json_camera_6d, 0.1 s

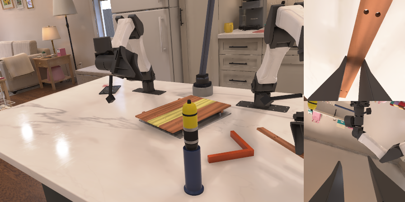R -51 -80 857, 79 12 -61, 58 20 79, 39. L 354 114 609, 0 100 3, 89 -2 46, 23. Camera 411, -10 -94 -32
{"right": {"position": [-0.051, -0.080, 0.857], "rotation": [-0.217, 0.972, -0.087, 0.579, 0.200, 0.791], "gripper": 0.039}, "left": {"position": [0.354, 0.114, 0.609], "rotation": [-0.457, -0.032, 0.889, 0.889, -0.015, 0.457], "gripper": 0.023}}

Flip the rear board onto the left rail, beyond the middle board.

{"right": {"position": [-0.051, -0.080, 0.857], "rotation": [-0.217, 0.972, -0.086, 0.578, 0.199, 0.791], "gripper": 0.039}, "left": {"position": [0.311, 0.099, 0.620], "rotation": [-0.523, -0.119, 0.844, 0.838, 0.110, 0.535], "gripper": 0.020}}
